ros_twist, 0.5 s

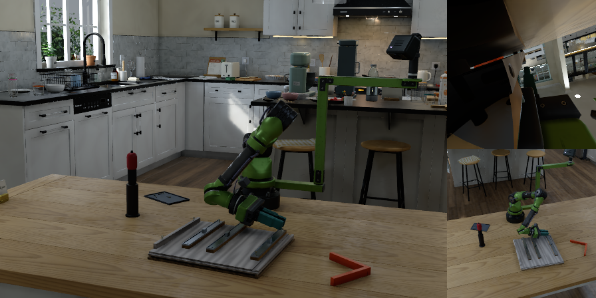R 346 165 815, 7 96 -28, -98 11 14, 13. Camera 1947 514 1327, -93 -31 -18, -31 95 2

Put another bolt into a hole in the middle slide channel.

twist: {linear: {x: -0.003, y: -0.003, z: 0.017}, angular: {x: -0.02, y: 0.00, z: 0.00}}
gripper: {position: 0.013}
